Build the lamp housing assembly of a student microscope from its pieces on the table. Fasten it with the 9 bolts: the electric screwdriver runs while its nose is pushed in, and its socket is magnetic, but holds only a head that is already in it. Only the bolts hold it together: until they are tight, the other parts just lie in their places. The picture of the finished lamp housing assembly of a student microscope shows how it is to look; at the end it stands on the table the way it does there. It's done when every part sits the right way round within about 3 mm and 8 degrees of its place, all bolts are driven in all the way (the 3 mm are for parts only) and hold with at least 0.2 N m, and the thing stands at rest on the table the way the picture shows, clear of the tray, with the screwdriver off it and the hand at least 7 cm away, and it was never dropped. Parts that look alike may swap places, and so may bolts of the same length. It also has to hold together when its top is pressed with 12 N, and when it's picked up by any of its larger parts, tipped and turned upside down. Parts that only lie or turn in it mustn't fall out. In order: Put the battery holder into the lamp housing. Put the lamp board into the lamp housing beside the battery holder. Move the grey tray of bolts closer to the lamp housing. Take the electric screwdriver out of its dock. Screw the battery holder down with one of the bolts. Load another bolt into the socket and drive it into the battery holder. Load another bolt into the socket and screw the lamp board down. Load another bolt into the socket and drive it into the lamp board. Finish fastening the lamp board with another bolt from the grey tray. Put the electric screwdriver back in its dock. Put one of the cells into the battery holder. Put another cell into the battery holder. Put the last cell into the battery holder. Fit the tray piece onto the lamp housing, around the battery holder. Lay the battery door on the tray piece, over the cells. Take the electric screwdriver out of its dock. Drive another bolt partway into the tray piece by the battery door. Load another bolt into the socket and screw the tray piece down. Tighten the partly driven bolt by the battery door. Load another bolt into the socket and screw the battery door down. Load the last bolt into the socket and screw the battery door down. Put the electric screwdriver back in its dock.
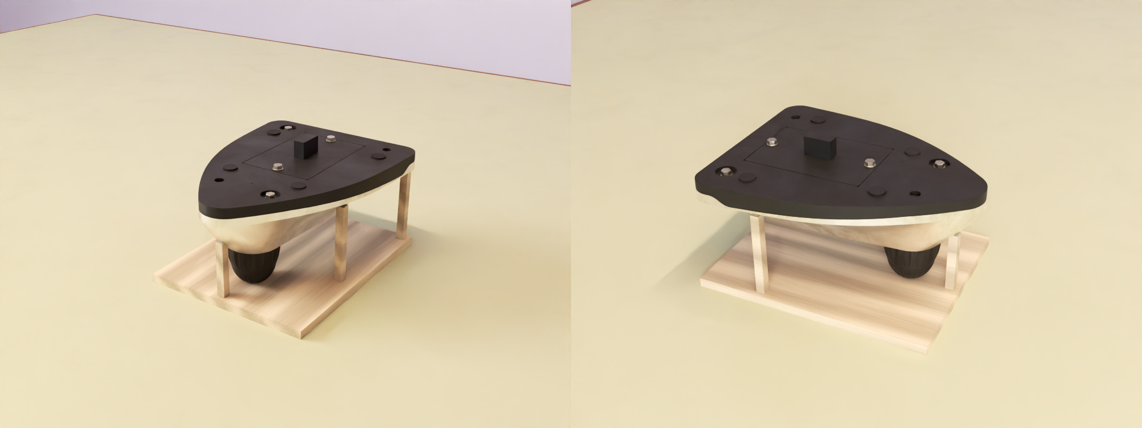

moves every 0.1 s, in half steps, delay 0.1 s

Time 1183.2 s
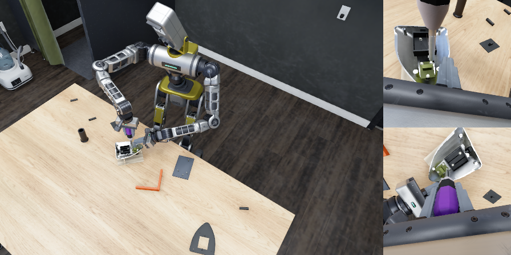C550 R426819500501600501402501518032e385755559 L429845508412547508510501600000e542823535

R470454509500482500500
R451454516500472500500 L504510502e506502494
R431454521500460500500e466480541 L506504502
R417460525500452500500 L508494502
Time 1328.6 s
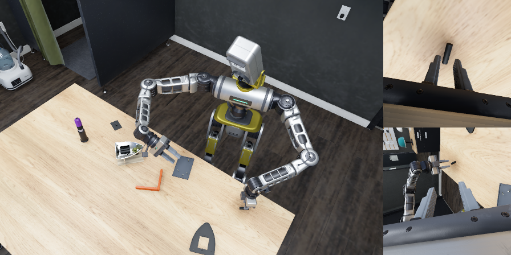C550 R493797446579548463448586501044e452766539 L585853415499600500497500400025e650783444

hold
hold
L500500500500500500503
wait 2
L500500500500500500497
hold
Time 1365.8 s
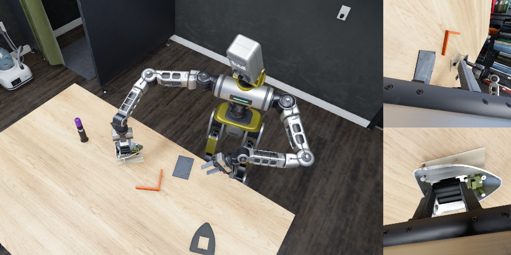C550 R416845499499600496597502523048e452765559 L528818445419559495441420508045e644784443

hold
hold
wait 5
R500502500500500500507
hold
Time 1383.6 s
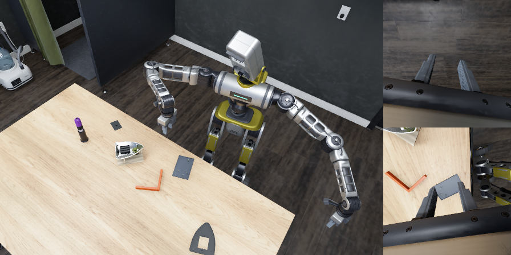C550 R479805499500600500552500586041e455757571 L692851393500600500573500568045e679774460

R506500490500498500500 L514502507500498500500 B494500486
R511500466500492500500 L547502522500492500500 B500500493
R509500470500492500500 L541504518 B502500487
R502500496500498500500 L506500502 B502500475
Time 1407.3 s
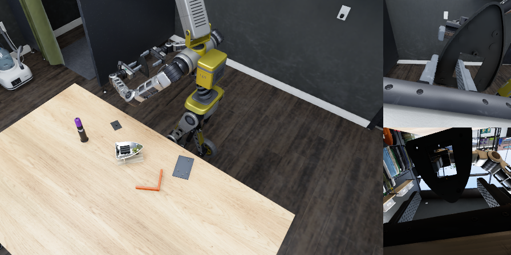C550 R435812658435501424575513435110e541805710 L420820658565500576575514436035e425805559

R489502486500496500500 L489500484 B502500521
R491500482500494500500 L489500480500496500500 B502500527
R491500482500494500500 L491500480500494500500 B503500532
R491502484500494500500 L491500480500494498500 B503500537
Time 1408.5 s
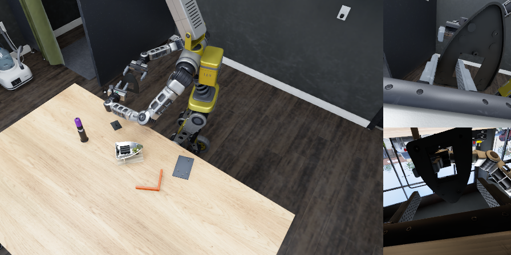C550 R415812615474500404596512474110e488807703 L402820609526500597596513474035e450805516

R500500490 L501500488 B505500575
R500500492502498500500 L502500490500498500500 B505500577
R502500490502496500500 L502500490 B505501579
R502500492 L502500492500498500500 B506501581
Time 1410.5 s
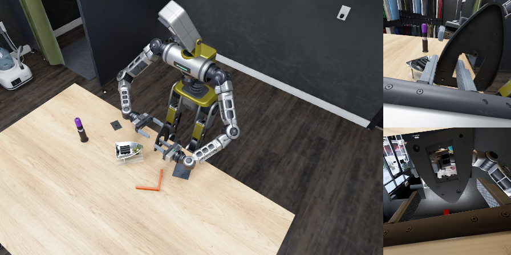C550 R465812502583501444556513582110e405807603 L466820488417500556555513582035e567805501

R486500505500504500500 L486500505500504500500 B503500548
R486498505500504500500 L484500507500504500500 B503500543
R486500507500504500500 L482500507500504500500 B502500537
R482500507500504500500 L482498505500504500500 B502500532
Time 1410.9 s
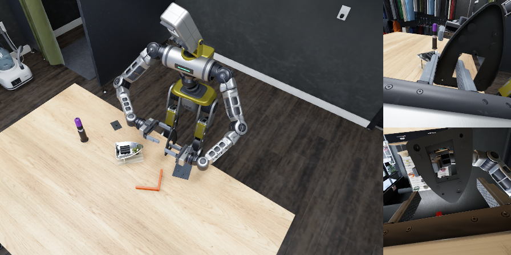C550 R476812495589501454545513588110e403806588 L479820482411500545545514588035e577805508

R482500507500506500500 L482498505500506500500 B502500527
R484500505500506500500 L480500505500506500500 B502500521
R482500505500504500500 L478502505500504500500 B501501514
R480500507500504500500 L478500505500504500500 B500500508
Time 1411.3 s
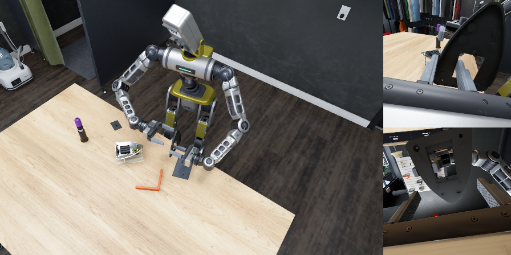C550 R481812493591501458541513590110e402806582 L485820479409500541541514590035e579805511

R480500507500506500500 L478500507500506500500
R482500505 L480498507
R488500504500504500500 L484498503500504500500
R494500502
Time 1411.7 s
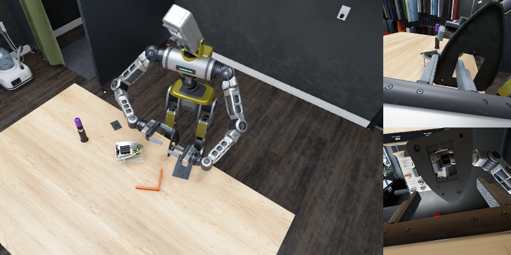C550 R478812494590501456543513589110e401806584 L482820480410500543543514589035e576806511

hold
hold
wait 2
L498500502
hold
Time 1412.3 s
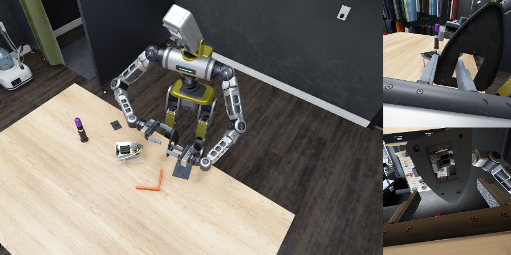C550 R477812494589501455544513589110e400805585 L481820480410500544544514589035e575806510

L500500500
hold
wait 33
R502500500
R510500496
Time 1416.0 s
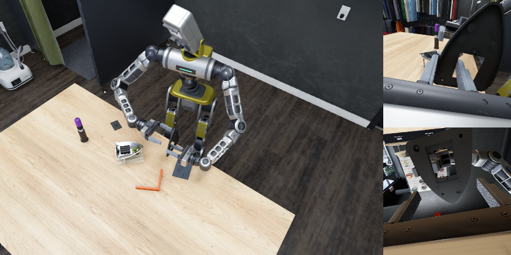C550 R477812494589501455544513589110e400805585 L481820480410500544544514589035e575806510

R520500491
R530500489
R533498487500498500500
R531498487
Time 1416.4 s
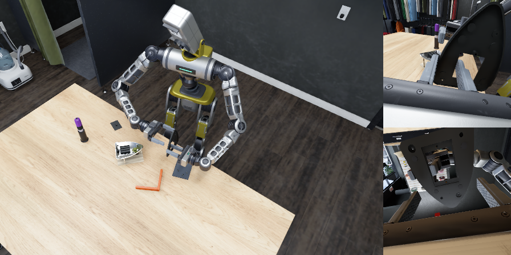C550 R482812492590501456544513589110e402806582 L480820480410500544544514589035e575806510

R524500489
R516500493
R508500496
R504500498
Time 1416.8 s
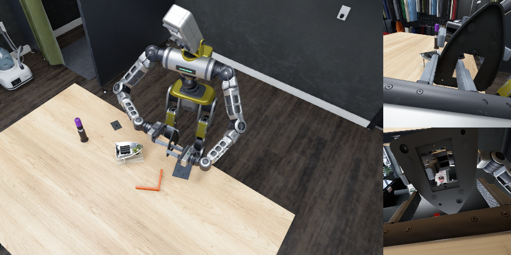C550 R487812490590501456543513589110e405807578 L481820480410500544544514589035e575806510

R502500498
hold
hold
R500500500500500500496
hold
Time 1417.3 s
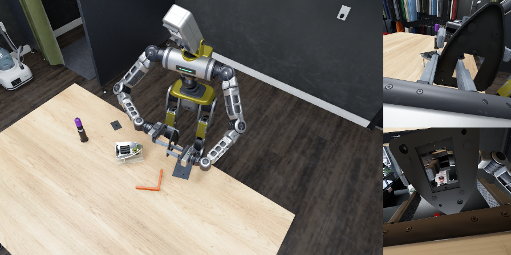C550 R487812490590501456543513589110e405807578 L481820480410500544544514589035e575806510

R500500500500500500496
hold
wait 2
R502500502500500500496
hold
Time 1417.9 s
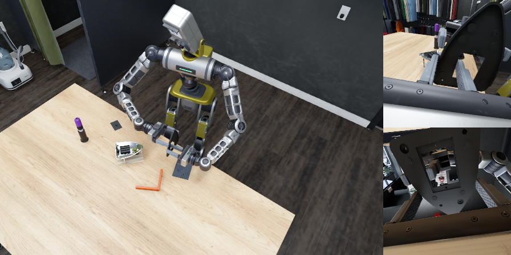C550 R487812490590501456544513589105e405807578 L481820480410500544544514589035e575806510

hold
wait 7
L500500498500500500514
L500500498500500500509
hold
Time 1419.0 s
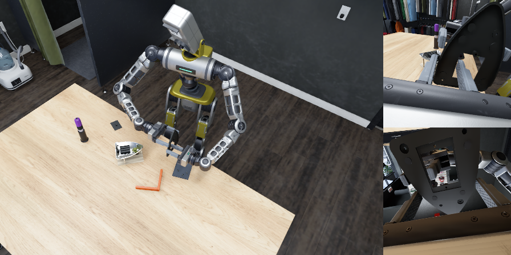C550 R488812490590501456544513589104e405807578 L481820480410500545544514589037e575806510

hold
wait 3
L502500500
L504500498
L514500493
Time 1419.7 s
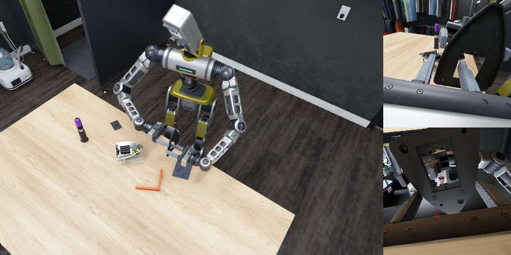C550 R488812490590501456544513589104e405807578 L481820480410500545544514589044e575805510

L523500487
R498498500 L537500482
R498498500500500502500 L547498478
R490490498500500510500 L547498476
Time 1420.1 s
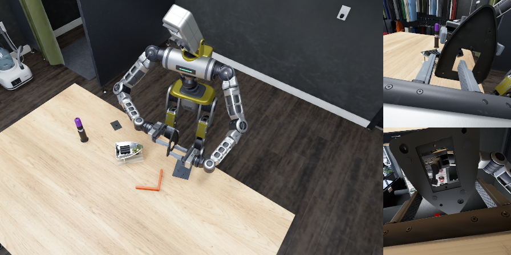C550 R487812490590501456544513589104e405807578 L487820477410500544544514589044e576805510

R480482497503498522500 L541500478
R466478495505496536500 L531500485
R450480496506496550500 L520500489
R436494499506494558496 L510500494
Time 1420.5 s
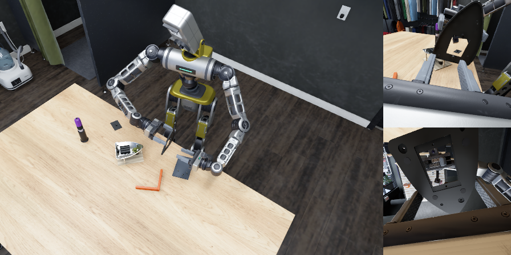C550 R482808489588521458538519590103e397796574 L496820473410500544544514589044e579803510

R426512499508492560500e467394481
R420528501511490562500
R414536504511488562500
R408540508513486562500
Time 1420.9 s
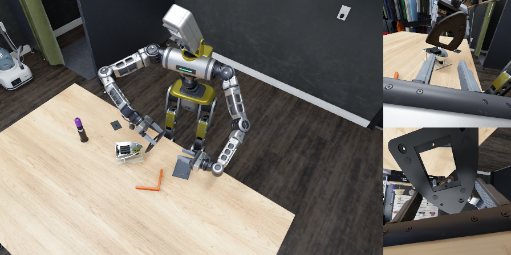C550 R465812489572561466521528594103e389773570 L496820472410500545544514589044e579802509

R404542510512484560500
R402548512514482557500
R402556512516482555500e511470476
R406562512518482553500
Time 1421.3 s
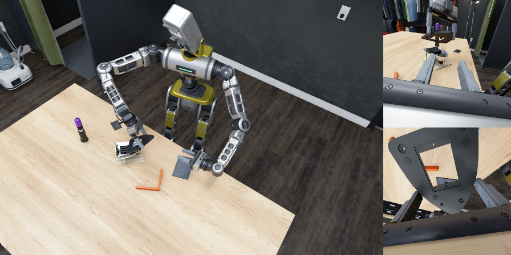C550 R444822492541589481498522597103e390764567 L496820472411500545544514589044e579802509

R412568514518482549500
R424570513516484539500
R436566511513486531500
R456552508509490524500
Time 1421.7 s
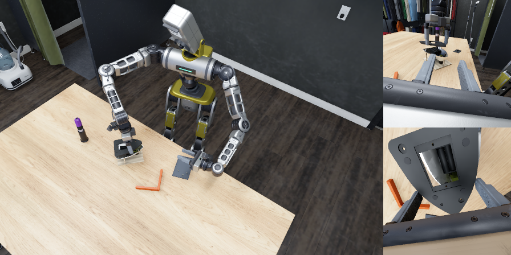C550 R427835494513599494482508598103e393762561 L496820472410500545544514589044e579803509

R474534505507494514500
R488516502502498508500
hold
R500500500500500500500
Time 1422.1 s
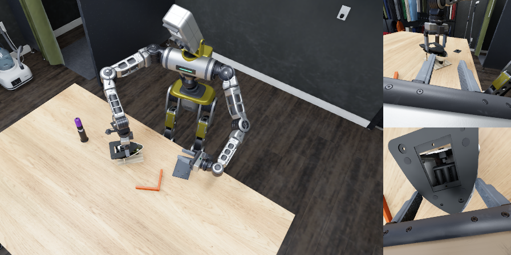C550 R420843495500600499476501597103e395765559 L496820472410500545544514589044e579802509

hold
hold
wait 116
R502500500
R510500504500502500500
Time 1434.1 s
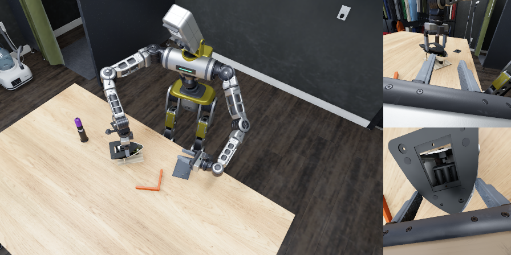C550 R420843495500600500476500597103e395765559 L496820472410500545544514589044e579803509

R518502507500504500500
R526506511500506500500
R531506513500506500500e504496494
R522504509500504500500
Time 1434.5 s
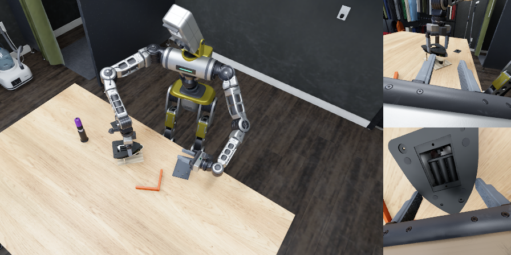C550 R425844497500600500480500598103e395765558 L496820472410500545544514589044e579803509

R512502503
hold
R502500502
hold
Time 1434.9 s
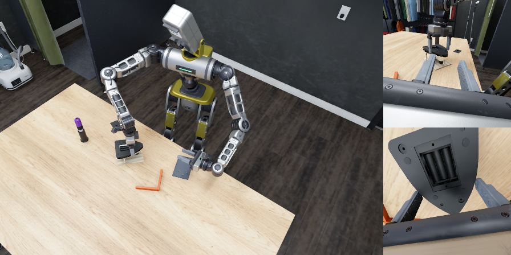C550 R427845498500600500481500598103e396765558 L496820472410500545544514589044e579802509

hold
R500500500500502500500
hold
hold
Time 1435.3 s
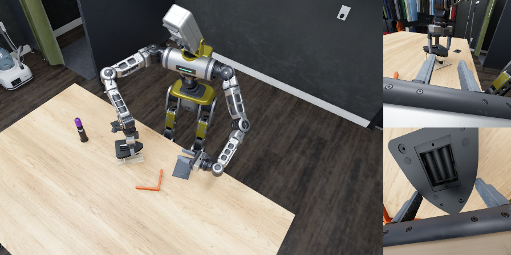C550 R427845498500600500482500598103e396765558 L496820472410500545544514589044e579802509

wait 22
R498500498
hold
R500498500
hold
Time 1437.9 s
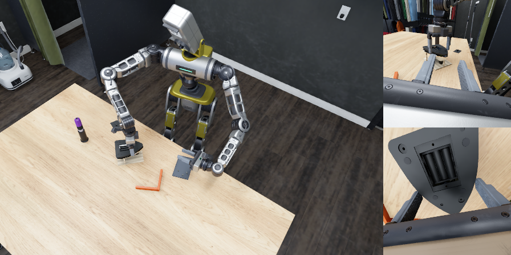C550 R427845498500600500482500598103e396765558 L496820472410500545544514589044e579802509

hold
R500500500502500502500
hold
hold
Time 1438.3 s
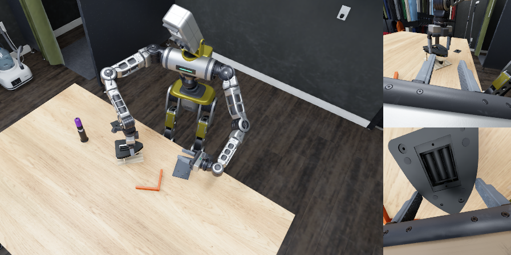C550 R427844498500600500482500598103e396765558 L496820472410500545544514589044e579802509

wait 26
R500502498
R500504498
R500506500
R500508500
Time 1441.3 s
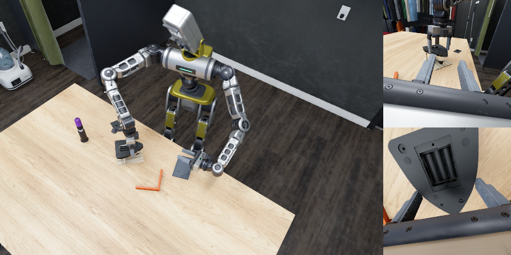C550 R427845497499600501482499598103e396765557 L496820472410500545544514589044e579802509

R500510500
R500508500
R498506500
R498504500
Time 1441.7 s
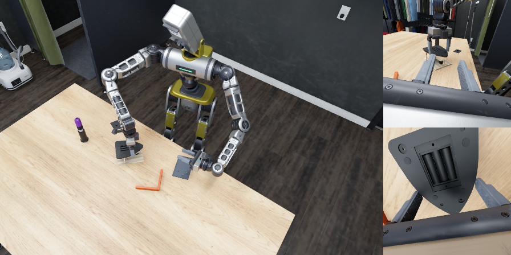C550 R427847497499600501482499598103e397766557 L496820472410500545544514589044e579802509

hold
R500502502500500500500
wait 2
R500502500
hold
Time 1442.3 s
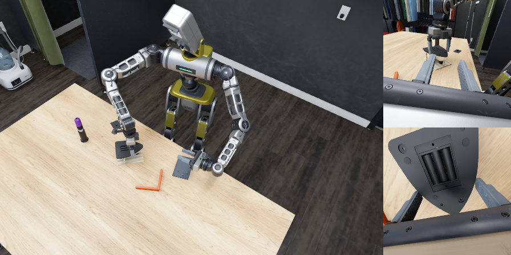C550 R427847498500600500482500598103e396766557 L496820472410500545544514589044e579802509

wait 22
R500502500500500500514
hold
hold
hold
R500500500
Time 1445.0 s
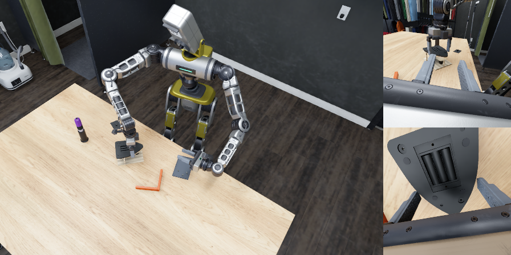C550 R427847498499600500482500598110e396766557 L496820472410500545544514589044e579802509

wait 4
R500498500
R500494500
R500482500
R500468500
R500466500
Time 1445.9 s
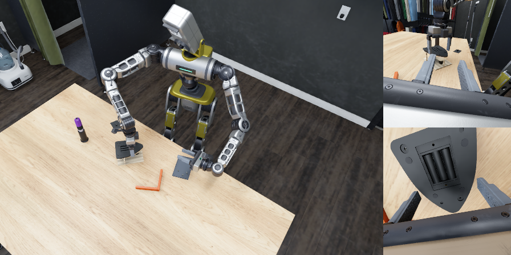C550 R427845498499600500482500598110e396765558 L496820472410500545544514589044e579802509

R500472500
R500484500
R500494500
hold
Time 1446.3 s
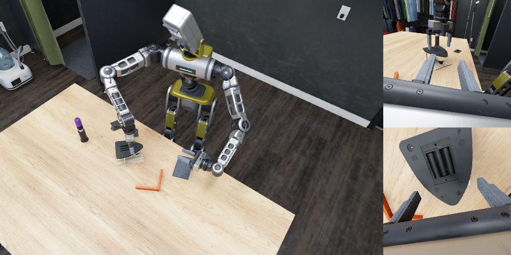C550 R427840498499600500482500598110e395763558 L496820472410500545544514589044e579802509

hold
R500500500
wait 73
R500500500500500500496
R498498506500494500500
R493492514500486500496
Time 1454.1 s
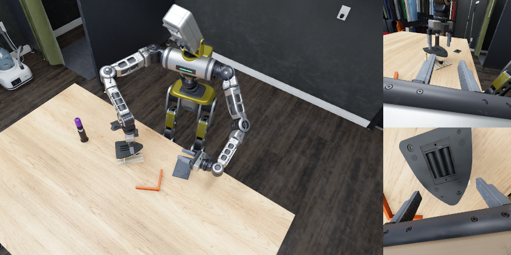C550 R427840498499600500481500598106e395763558 L496820472410500545544514589044e579802509

R483488527500474500500
R474486543500458498496e472482541
R462486560500442498500
R457488572500432500496
